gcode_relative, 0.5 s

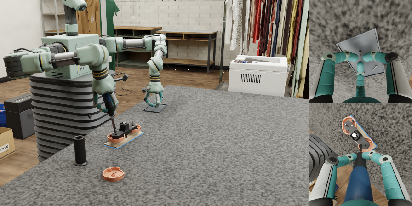R 461 -346 169, 1 33 -94, 13 -93 -33, 22, tips 0 -19 145, 17 3 145, -12 17 145. L 437 166 18, 0 0 -100, -98 -21 0, 13, tips 0 15 133, 13 -7 132, -12 -7 133. Base. Camera 1107 -1359 555, -39 87 -30, 92 40 0

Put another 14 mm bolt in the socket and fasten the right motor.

T1 G91 G1 X0.0 Y0.0 Z0.0 A0.0 B0.0 C0.0 S7.1
T1 M100 (index) -0.7 0.8 1.2
T2 G91 G1 X0.6 Y-0.2 Z-9.8 A0.0 B0.0 C0.0 S13.4
